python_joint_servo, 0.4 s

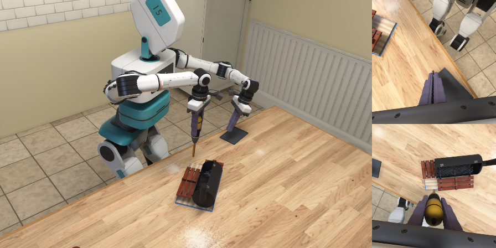R joints 131 37 -115 103 -58 86 58, 425 -168 235, -1 0 -100, 0 -100 0, 36. L joints 74 34 -68 83 -86 101 -87, 474 145 86, -23 -23 -95, -70 71 0, 2. Torso joints 278. Base. Camera 935 -1310 1094, -37 75 -55, 88 48 6
right.servo_j([2.286, 0.639, -2.001, 1.796, -1.015, 1.494, 1.009])
right.gripper.move(0.036)
left.servo_j([1.298, 0.590, -1.185, 1.444, -1.496, 1.758, -1.513])
left.gripper.move(0.002)
torso.move(0.278)
base.move(0.000, 0.000, 0.000)

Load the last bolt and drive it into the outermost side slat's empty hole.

right.servo_j([2.293, 0.384, -1.898, 1.605, -0.909, 1.542, 1.097])
right.gripper.move(0.026)
left.servo_j([1.243, 0.630, -1.133, 1.502, -1.381, 1.646, -1.261])
left.gripper.move(0.000)
torso.move(0.281)
